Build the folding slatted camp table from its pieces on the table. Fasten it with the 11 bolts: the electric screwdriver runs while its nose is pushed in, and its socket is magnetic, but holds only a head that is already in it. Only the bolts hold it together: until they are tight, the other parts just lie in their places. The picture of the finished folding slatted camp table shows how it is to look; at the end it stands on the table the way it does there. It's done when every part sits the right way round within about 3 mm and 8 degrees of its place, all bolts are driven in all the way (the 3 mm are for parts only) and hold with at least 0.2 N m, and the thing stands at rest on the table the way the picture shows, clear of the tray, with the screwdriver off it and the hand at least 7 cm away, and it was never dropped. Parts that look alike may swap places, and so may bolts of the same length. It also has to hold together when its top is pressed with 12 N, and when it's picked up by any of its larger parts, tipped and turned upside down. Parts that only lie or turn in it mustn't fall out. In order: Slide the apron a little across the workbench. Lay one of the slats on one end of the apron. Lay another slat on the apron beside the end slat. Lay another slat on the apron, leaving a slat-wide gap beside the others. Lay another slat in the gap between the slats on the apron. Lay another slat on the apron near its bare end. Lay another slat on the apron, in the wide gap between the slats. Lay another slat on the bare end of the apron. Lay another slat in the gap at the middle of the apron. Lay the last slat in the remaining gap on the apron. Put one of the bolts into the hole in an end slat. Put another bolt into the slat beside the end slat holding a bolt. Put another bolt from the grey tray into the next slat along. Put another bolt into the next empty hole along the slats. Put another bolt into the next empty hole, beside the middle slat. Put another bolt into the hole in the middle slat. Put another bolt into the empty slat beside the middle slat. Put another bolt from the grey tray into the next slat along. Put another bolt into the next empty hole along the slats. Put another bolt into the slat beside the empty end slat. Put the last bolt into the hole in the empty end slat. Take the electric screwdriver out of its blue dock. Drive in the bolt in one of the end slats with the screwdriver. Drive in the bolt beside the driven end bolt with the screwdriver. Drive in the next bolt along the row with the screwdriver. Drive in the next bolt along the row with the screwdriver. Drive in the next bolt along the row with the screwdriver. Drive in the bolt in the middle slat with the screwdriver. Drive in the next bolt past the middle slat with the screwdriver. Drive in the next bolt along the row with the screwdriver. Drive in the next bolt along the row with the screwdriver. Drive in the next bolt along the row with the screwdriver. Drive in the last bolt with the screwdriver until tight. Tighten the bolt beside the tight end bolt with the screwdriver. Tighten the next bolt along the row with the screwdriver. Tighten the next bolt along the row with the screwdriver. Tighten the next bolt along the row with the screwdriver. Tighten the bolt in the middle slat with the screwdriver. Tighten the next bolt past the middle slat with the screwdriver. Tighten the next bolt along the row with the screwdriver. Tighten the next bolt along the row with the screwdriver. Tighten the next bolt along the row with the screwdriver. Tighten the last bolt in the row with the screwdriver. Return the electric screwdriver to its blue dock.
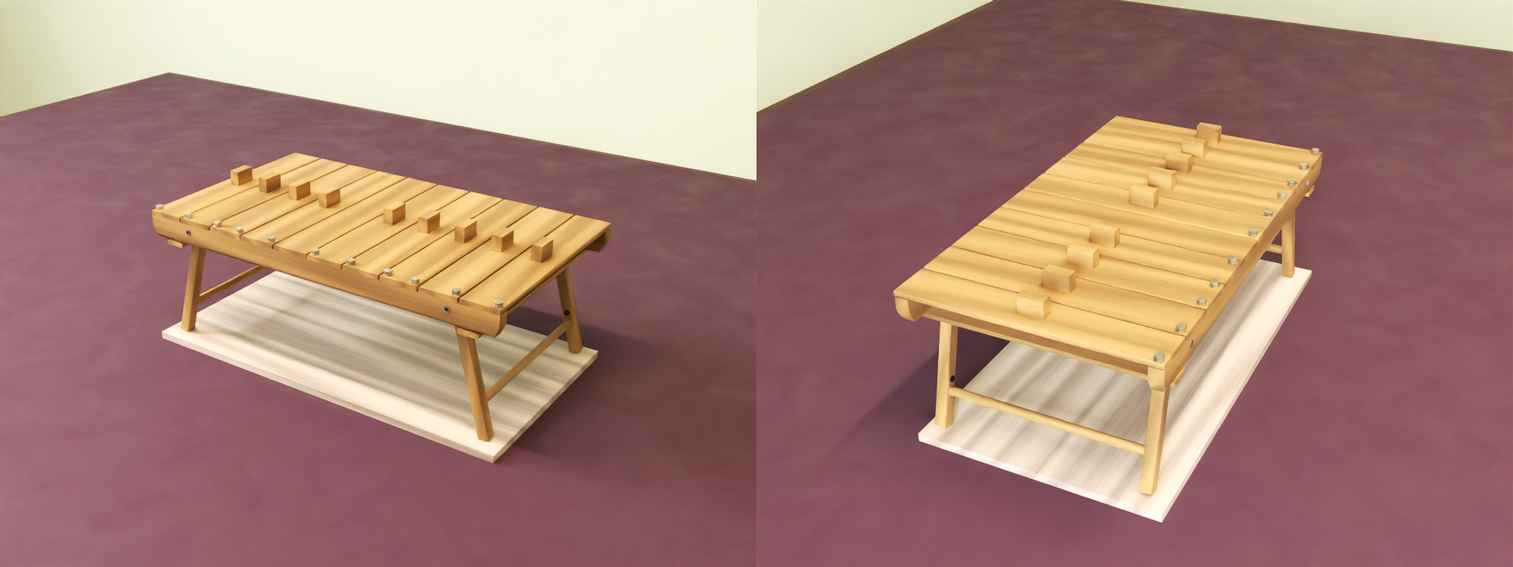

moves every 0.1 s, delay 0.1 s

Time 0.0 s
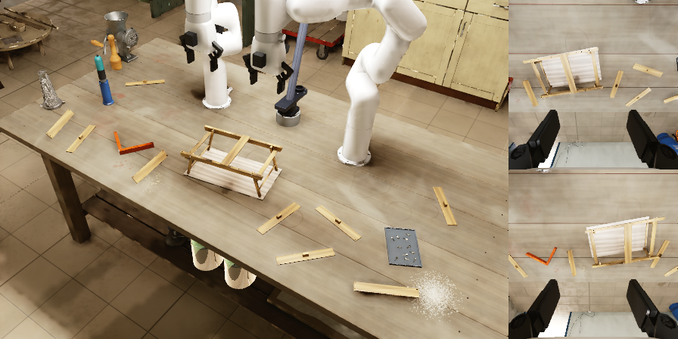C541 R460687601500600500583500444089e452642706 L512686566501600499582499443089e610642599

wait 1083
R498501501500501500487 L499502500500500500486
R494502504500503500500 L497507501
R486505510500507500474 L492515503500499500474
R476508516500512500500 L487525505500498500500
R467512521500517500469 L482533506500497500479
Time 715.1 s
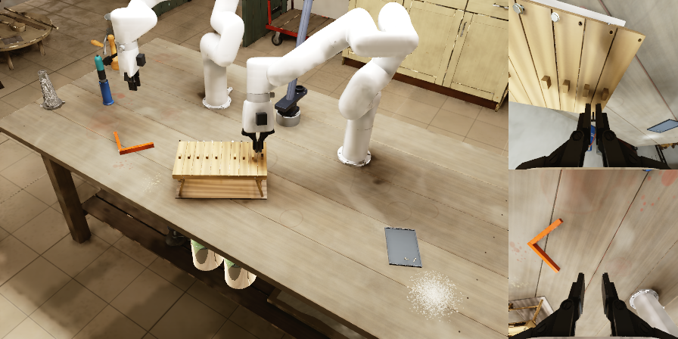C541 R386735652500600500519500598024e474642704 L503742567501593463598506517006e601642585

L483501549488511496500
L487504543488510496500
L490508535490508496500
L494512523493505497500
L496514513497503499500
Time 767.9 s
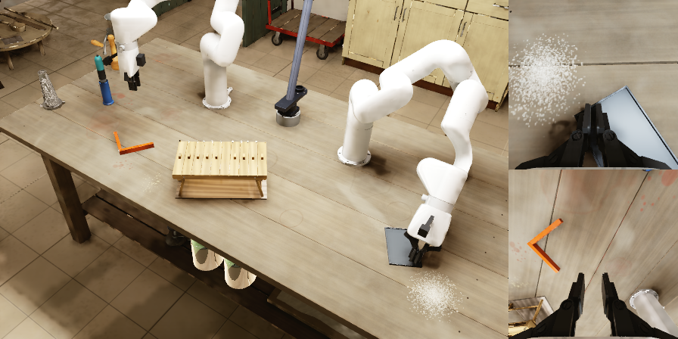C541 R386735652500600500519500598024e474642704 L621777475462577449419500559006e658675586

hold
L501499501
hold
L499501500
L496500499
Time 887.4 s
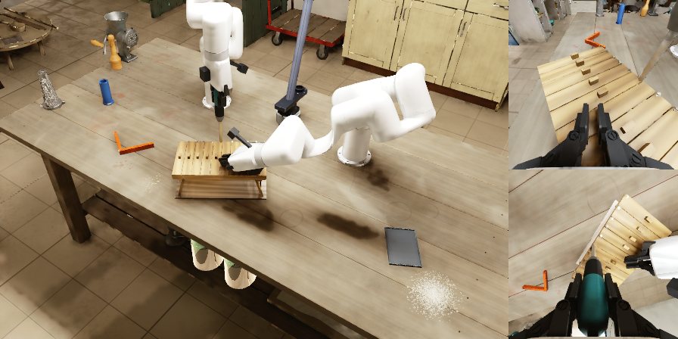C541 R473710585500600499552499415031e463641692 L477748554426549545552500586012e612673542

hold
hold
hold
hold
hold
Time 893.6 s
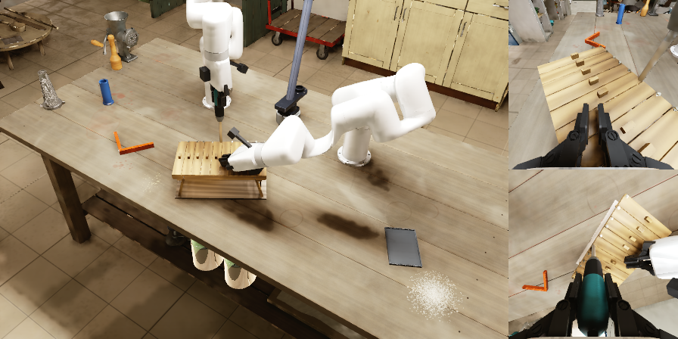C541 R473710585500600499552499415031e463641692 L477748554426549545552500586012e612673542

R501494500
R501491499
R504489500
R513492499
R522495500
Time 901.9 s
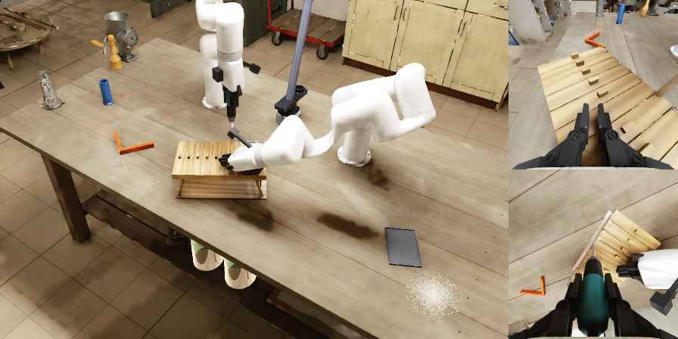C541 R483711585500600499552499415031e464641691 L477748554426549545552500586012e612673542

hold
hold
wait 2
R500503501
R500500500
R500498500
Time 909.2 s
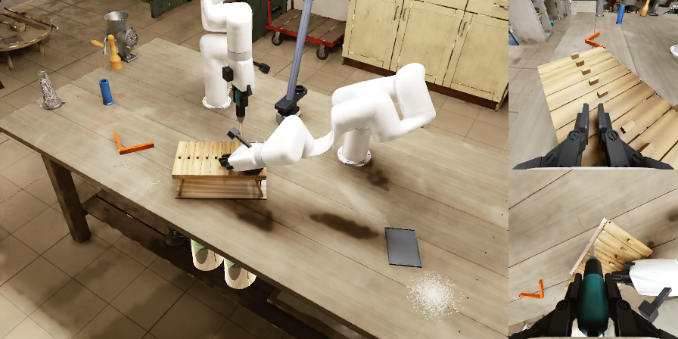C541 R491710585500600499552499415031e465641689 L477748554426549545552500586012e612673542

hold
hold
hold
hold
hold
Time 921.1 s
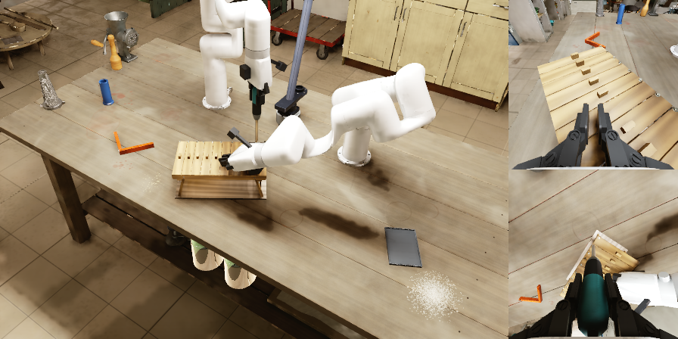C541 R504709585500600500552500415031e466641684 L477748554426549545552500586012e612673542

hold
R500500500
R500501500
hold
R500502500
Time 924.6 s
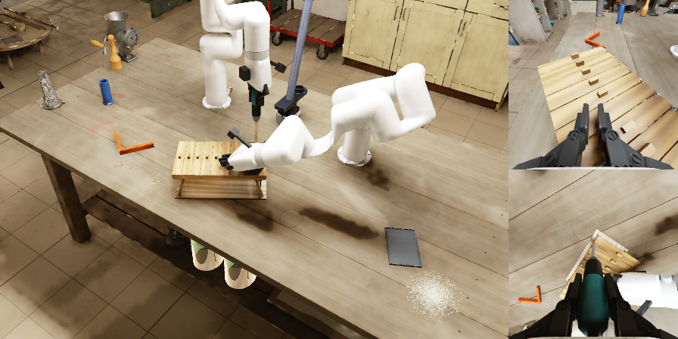C541 R504710585500600499552499415031e466641685 L477748554426549545552500586012e612673542

hold
hold
hold
hold
hold
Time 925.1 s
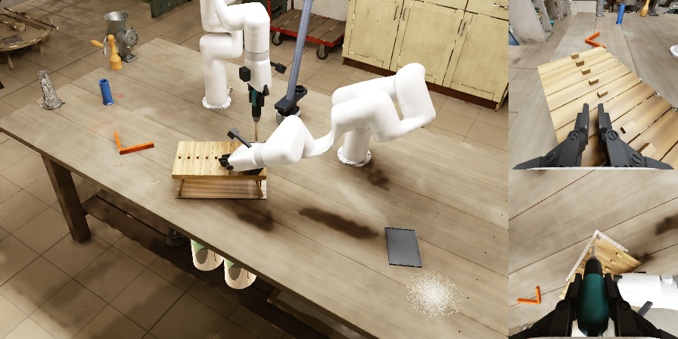C541 R504710585500600499552499415031e466641686 L477748554426549545552500586012e612673542

hold
hold
hold
hold
hold
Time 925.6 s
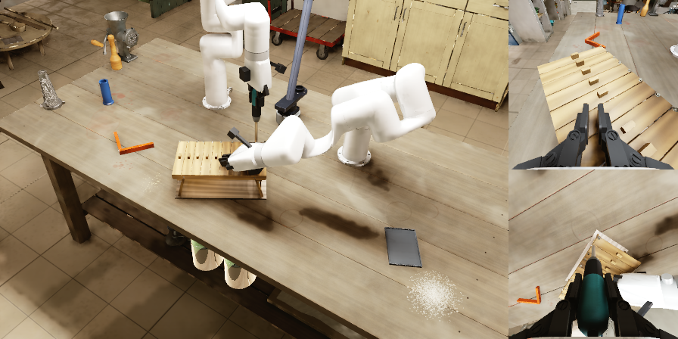C541 R504710585500600499552499415031e466641686 L477748554426549545552500586012e612673542

hold
hold
R499505501
hold
hold
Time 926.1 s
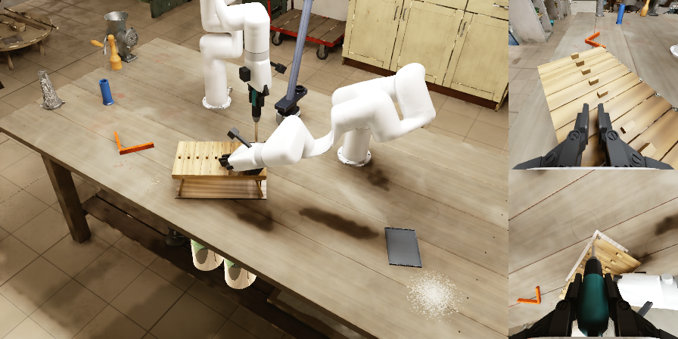C541 R504710585500600499552499415031e466641685 L477748554426549545552500586012e612673542

hold
hold
hold
hold
hold
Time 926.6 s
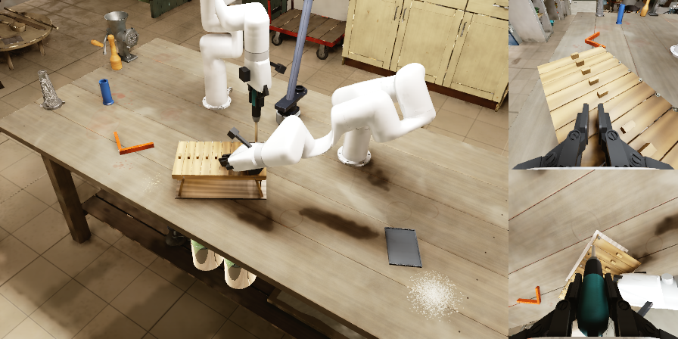C541 R504710585500600499552499415031e466641685 L477748554426549545552500586012e612673542

hold
hold
hold
hold
hold
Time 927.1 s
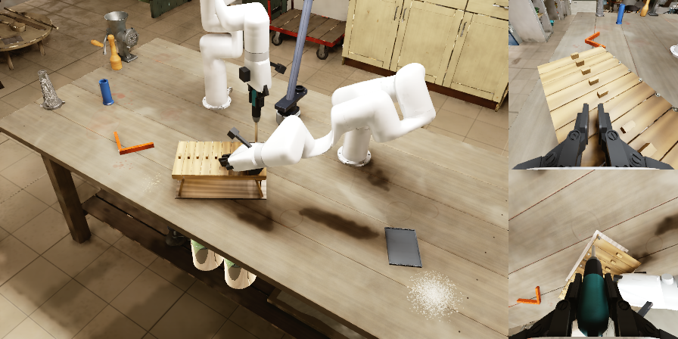C541 R504710585500600499552499415031e466641685 L477748554426549545552500586012e612673542

hold
hold
hold
hold
hold
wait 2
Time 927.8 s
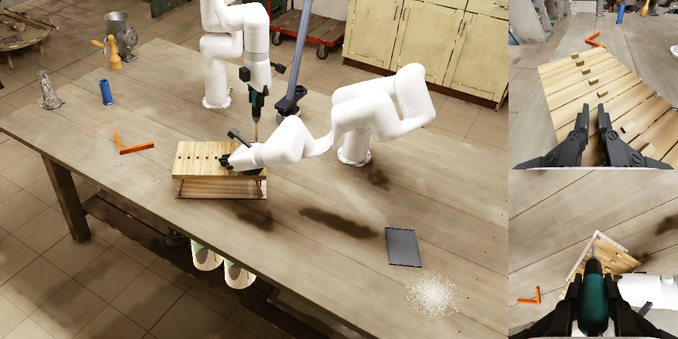C541 R504710585500600499552499415031e466641685 L477748554426549545552500586012e612673542

hold
R500503501
R500500500
R501498499
R500497499
R500494500
R500490500
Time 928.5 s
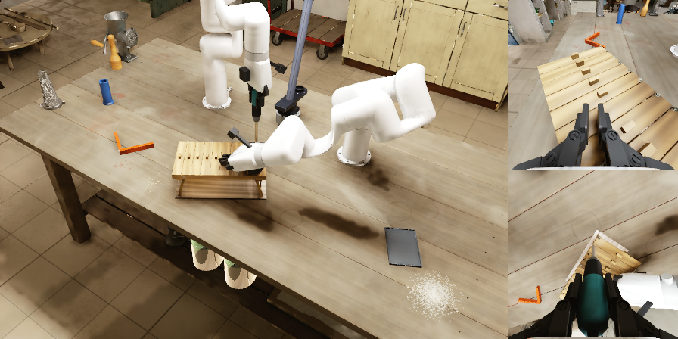C541 R504710585500600499552499415031e466641685 L477748554426549545552500586012e612673542

R504489500
R511492499
R518497500
R520498499
R515503500
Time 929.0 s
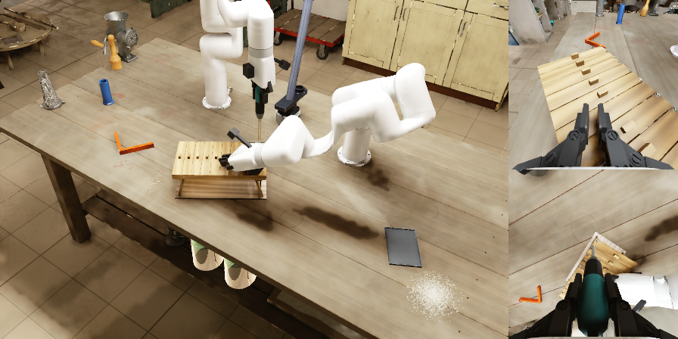C541 R509706584500600500552500415031e466642682 L477748554426549545552500586012e612673542

R508504500
R502503500
R500504500
hold
R500500499
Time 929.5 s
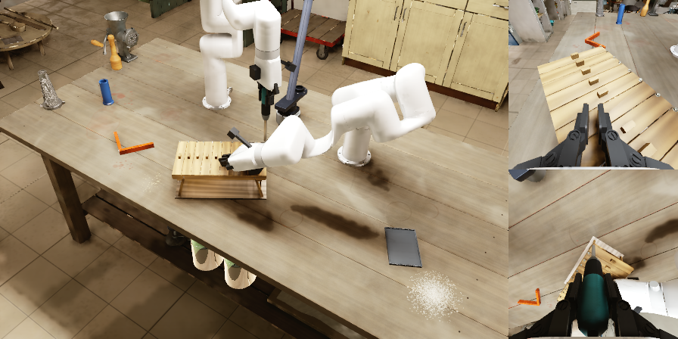C541 R512709584500600500552500415031e466642681 L477748554426549545552500586012e612673542

R499500500
hold
R500501500
R500502500
R500503501
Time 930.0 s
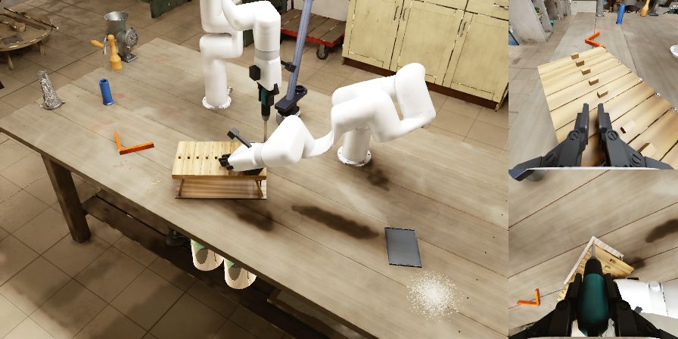C541 R512709584500600500552500415031e466642681 L477748554426549545552500586012e612673542

hold
R500504501
hold
hold
hold
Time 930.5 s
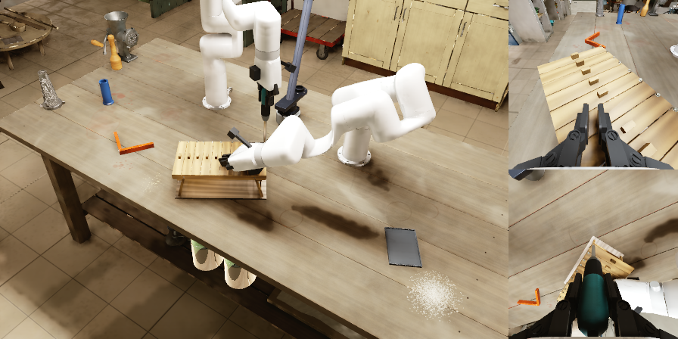C541 R512709584500600499552499415031e467642682 L477748554426549545552500586012e612673542

hold
hold
hold
hold
hold
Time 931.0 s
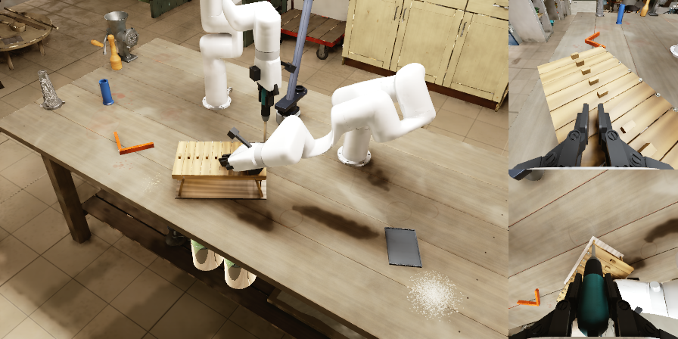C541 R512709584500600499552499415031e466642682 L477748554426549545552500586012e612673542

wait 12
R500502501
hold
R499504502
R499506502
R499507502
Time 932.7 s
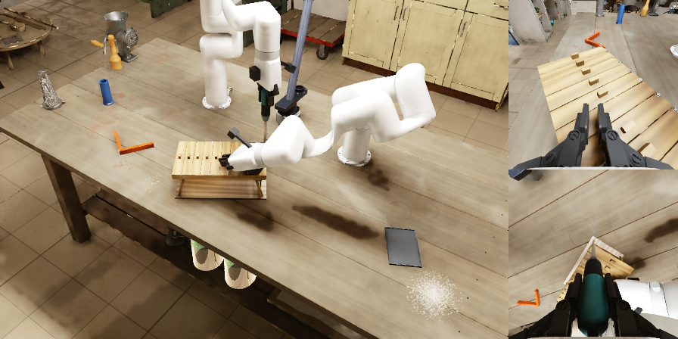C541 R512710585500600499552499415031e466642683 L477748554426549545552500586012e612673542

R500507502
hold
hold
hold
hold
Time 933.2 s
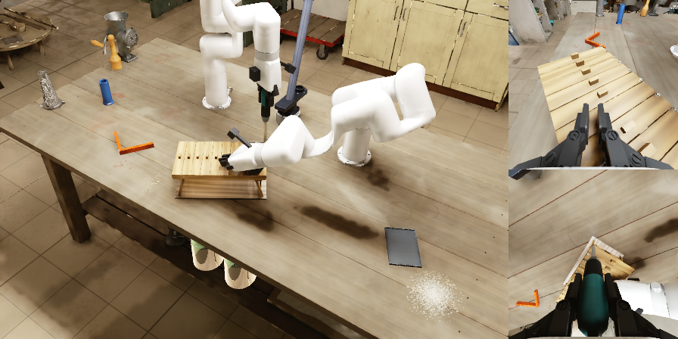C541 R512710585500600498552498415031e466642683 L477748554426549545552500586012e612673542

R499505501
hold
hold
hold
R500505501
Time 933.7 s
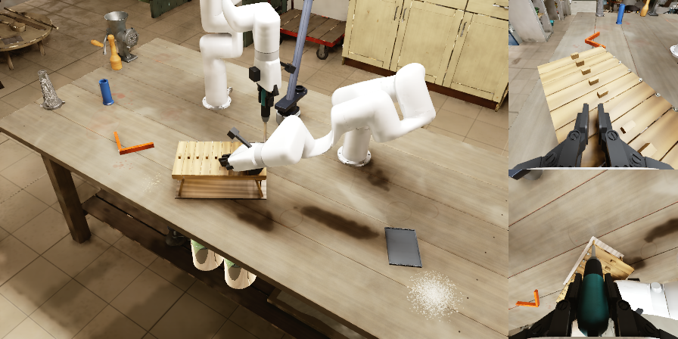C541 R512710585500600499552499415031e466642683 L477748554426549545552500586012e612673542

hold
hold
hold
hold
hold
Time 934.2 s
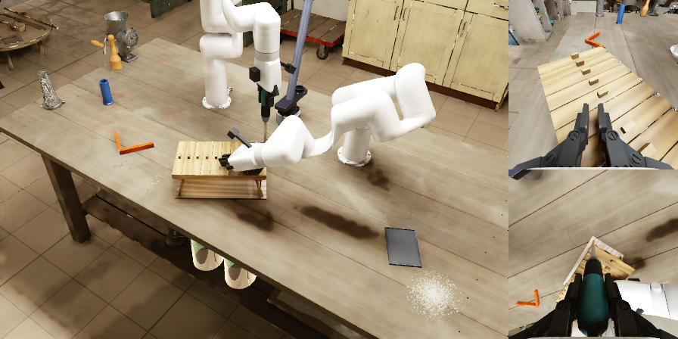C541 R512710585500600499552499415031e466642682 L477748554426549545552500586012e612673542

hold
hold
R500504501
hold
hold
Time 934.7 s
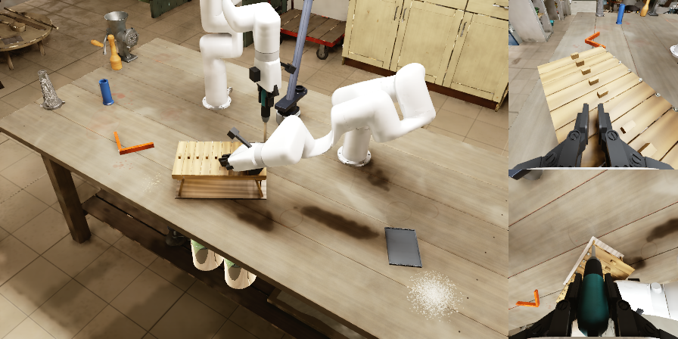C541 R512710585500600499552499415031e466642682 L477748554426549545552500586012e612673542

hold
hold
hold
hold
hold
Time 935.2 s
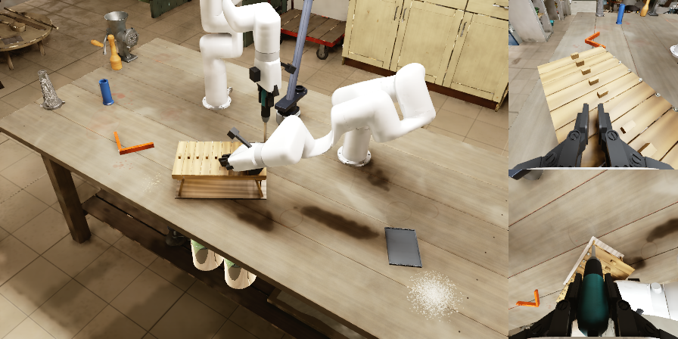C541 R512710585500600499552499415031e466642682 L477748554426549545552500586012e612673542

hold
hold
hold
hold
hold
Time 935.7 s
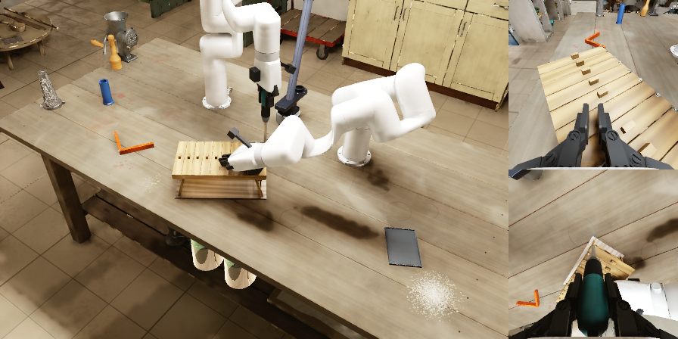C541 R512710585500600499552499415031e466642682 L477748554426549545552500586012e612673542

hold
hold
hold
hold
hold
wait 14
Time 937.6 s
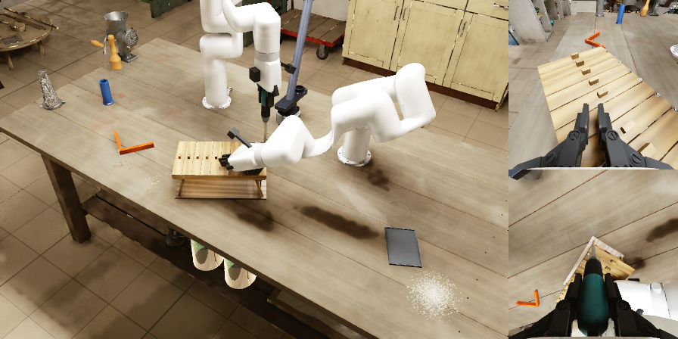C541 R512710585500600499552499415031e466642682 L477748554426549545552500586012e612673542

hold
hold
hold
hold
hold
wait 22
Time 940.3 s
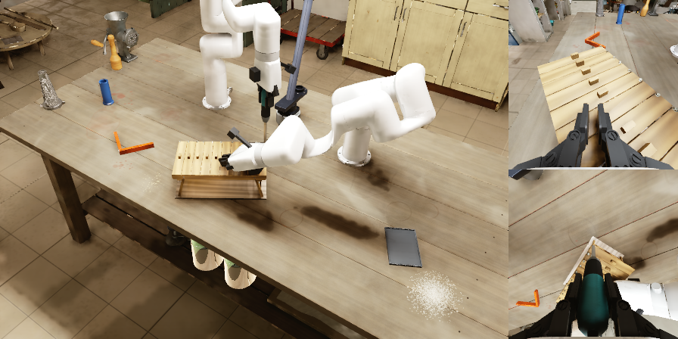C541 R512710585500600499552499415031e466642682 L477748554426549545552500586012e612673542

hold
hold
hold
hold
hold
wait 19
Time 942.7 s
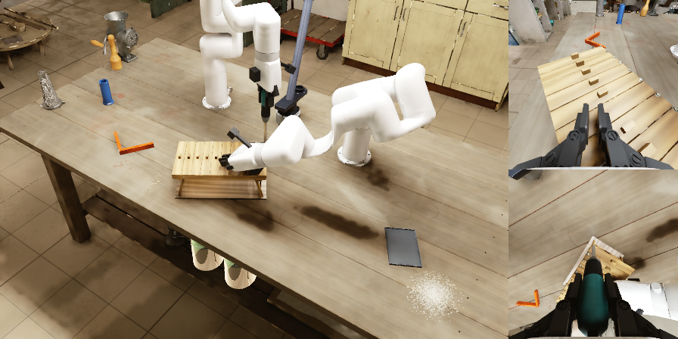C541 R512710585500600499552499415031e466642682 L477748554426549545552500586012e612673542

hold
hold
hold
hold
hold
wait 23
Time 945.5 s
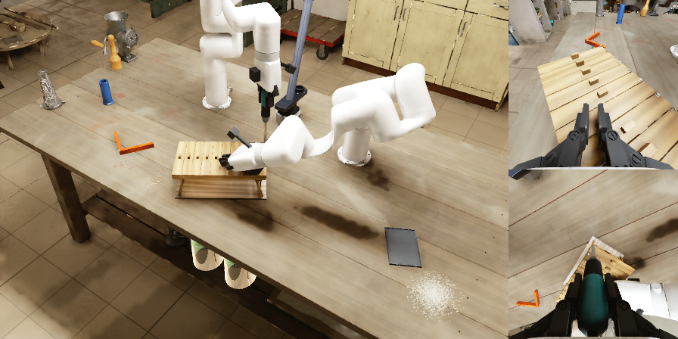C541 R512710585500600499552499415031e466642682 L477748554426549545552500586012e612673542

hold
hold
hold
hold
hold
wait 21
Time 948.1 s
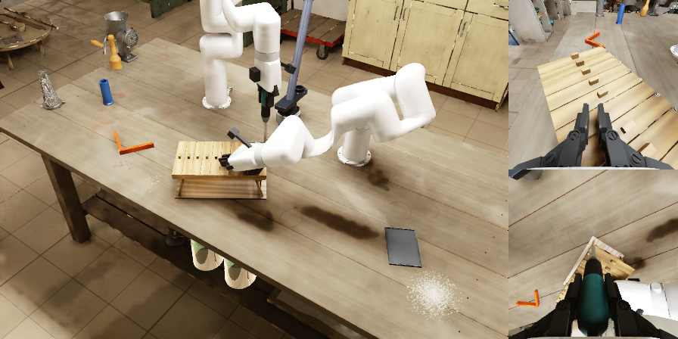C541 R512710585500600499552499415031e466642682 L477748554426549545552500586012e612673542

hold
hold
hold
hold
hold
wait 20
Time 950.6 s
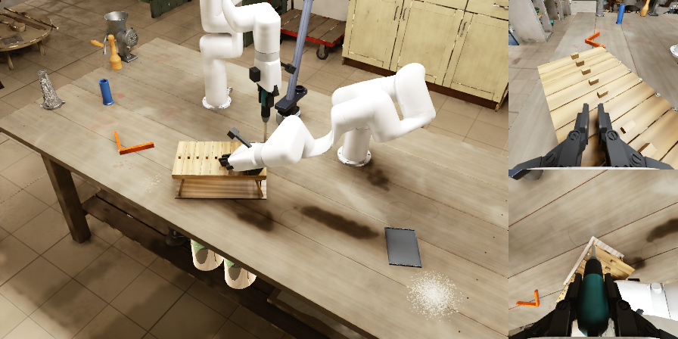C541 R512710585500600499552499415031e466642682 L477748554426549545552500586012e612673542

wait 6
R500503501
hold
R499503499502500499500
R498503497503500499500
R497503496504500498500
R497503498
R498504500
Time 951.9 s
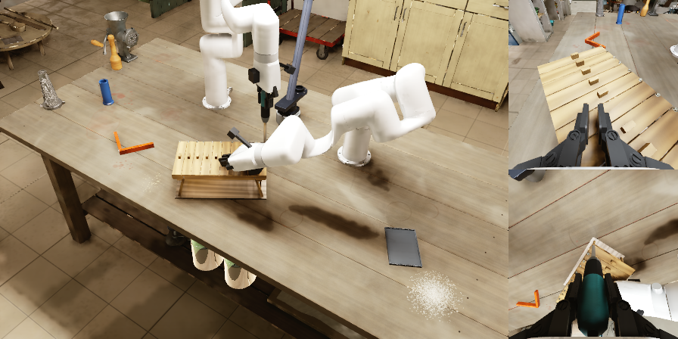C541 R511710583502600502552501415031e466642680 L477748554426549545552500586012e612673542

R500506501501500500500
R500507501
R499508502
R499508502
R499508502
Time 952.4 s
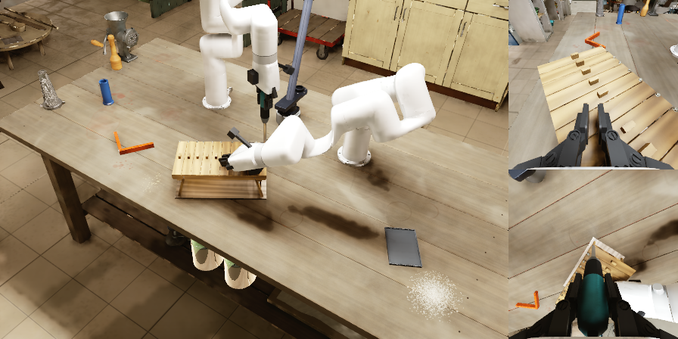C541 R511711583502600502552500415031e466642680 L477748554426549545552500586012e612673542

R499509502
R499510502
hold
hold
hold
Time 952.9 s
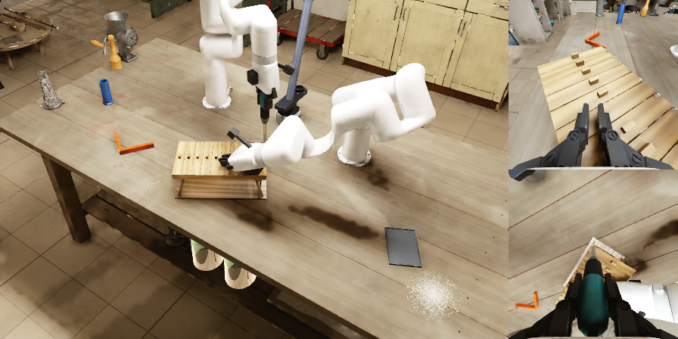C541 R511711583503600502552500415031e466642680 L477748554426549545552500586012e612673542

hold
hold
hold
hold
hold
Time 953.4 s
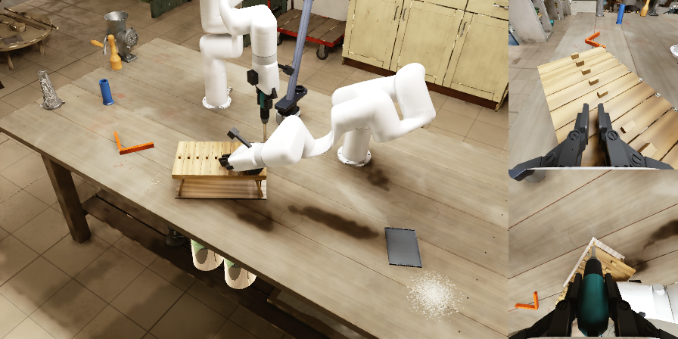C541 R511711583503600502552500415031e466642680 L477748554426549545552500586012e612673542

hold
hold
hold
hold
hold
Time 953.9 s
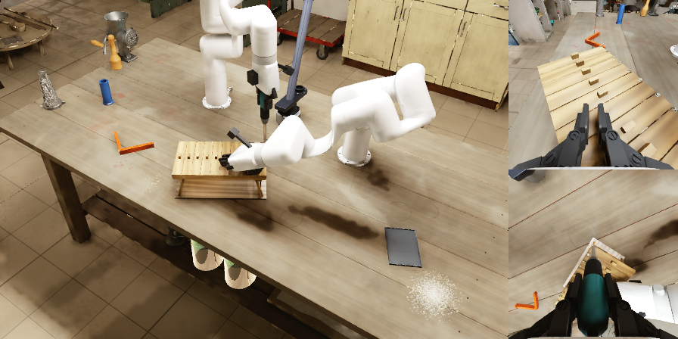C541 R511711583503600502553500415031e466642680 L477748554426549545552500586012e612673542

hold
hold
hold
hold
hold
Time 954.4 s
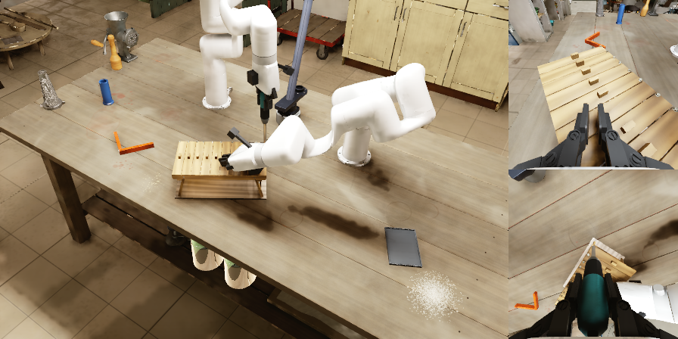C541 R511711583503600502552500415031e466642680 L477748554426549545552500586012e612673542

hold
hold
hold
hold
hold
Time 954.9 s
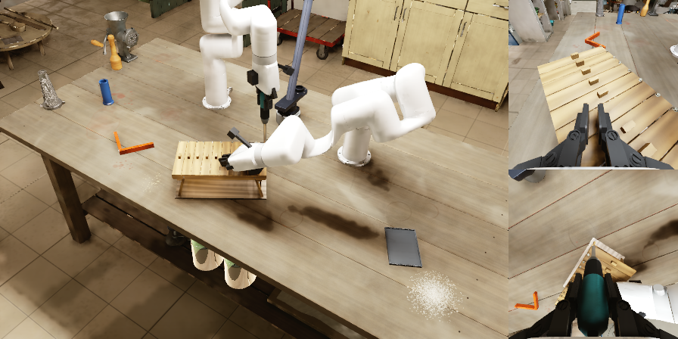C541 R511711583503600502552500415031e466642680 L477748554426549545552500586012e612673542

hold
hold
hold
hold
hold
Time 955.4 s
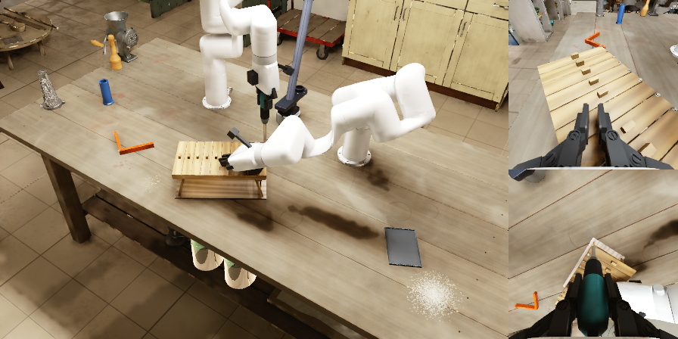C541 R511711583503600502552500415031e466642680 L477748554426549545552500586012e612673542

hold
hold
hold
hold
hold
